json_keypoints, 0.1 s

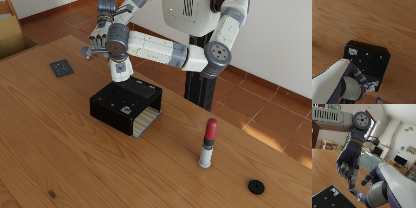R 543 -24 1067, 24 42 -87, 81 41 42, 10, tips 15 29 125, 15 64 126, 7 44 75, -10 41 66, -21 39 59. L 559 21 1034, -45 -74 -50, -22 -45 86, 0, tips 15 -41 123, 17 -53 124, 7 -45 63, -10 -43 56, -22 -41 51. Base. Camera 1075 708 1611, -55 -51 -66, -68 74 0
{"right": {"points": [514.4, -75.1, 1171.6, 531.2, -30.6, 1060.4, 555.2, -18.3, 1072.9], "thumb": [15.1, 29.2, 124.8], "index": [15.0, 64.0, 125.7], "middle": [6.5, 43.8, 74.7], "ring": [-10.0, 40.6, 66.3], "little": [-21.4, 39.4, 59.3]}, "left": {"points": [613.1, 109.8, 1094.0, 557.3, 16.3, 1042.5, 561.6, 25.4, 1025.2], "thumb": [15.4, -41.4, 123.2], "index": [16.6, -52.8, 124.4], "middle": [6.6, -44.8, 62.9], "ring": [-10.0, -42.6, 55.7], "little": [-21.6, -41.5, 50.7]}, "base": [0.0, 0.0, 0.000]}

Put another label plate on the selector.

{"right": {"points": [515.4, -61.8, 1154.5, 534.3, -20.6, 1042.4, 559.4, -9.8, 1054.6], "thumb": [15.3, 29.2, 124.8], "index": [15.0, 64.7, 125.7], "middle": [5.7, 43.4, 74.5], "ring": [-10.1, 40.4, 65.7], "little": [-21.0, 39.4, 59.4]}, "left": {"points": [613.1, 109.9, 1094.0, 557.2, 16.5, 1042.6, 561.6, 25.6, 1025.3], "thumb": [16.6, -49.0, 120.7], "index": [17.6, -45.0, 121.3], "middle": [6.6, -44.6, 63.0], "ring": [-10.1, -42.7, 55.6], "little": [-21.1, -41.5, 50.7]}}
